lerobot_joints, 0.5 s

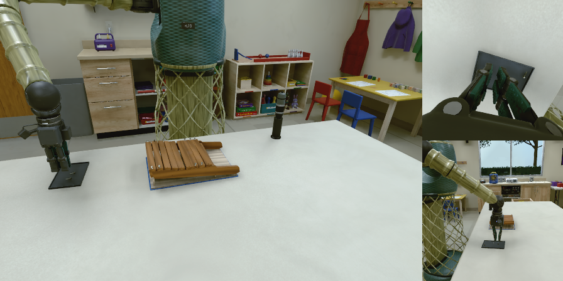R joints 95 55 48 95 88 53 -58, 713 -425 63, 0 -3 -100, -99 -15 0, 13. Torso joints 792. Base. Camera 1463 4 517, -89 8 -45, 8 100 2
{"j1.pos": 95.5, "j2.pos": 54.8, "j3.pos": 48.2, "j4.pos": 95.2, "j5.pos": 88.4, "j6.pos": 53.4, "j7.pos": -58.2, "grip.pos": 12, "t1.pos": 792.1, "forward.pos": 0.0, "left.pos": 0.0, "turn_left.pos": 0.0}

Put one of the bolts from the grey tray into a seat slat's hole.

{"j1.pos": 97.6, "j2.pos": 50.1, "j3.pos": 43.3, "j4.pos": 101.6, "j5.pos": 71.2, "j6.pos": 63.3, "j7.pos": -39.8, "grip.pos": 11, "t1.pos": 806.2, "forward.pos": 0.0, "left.pos": 0.0, "turn_left.pos": 0.0}
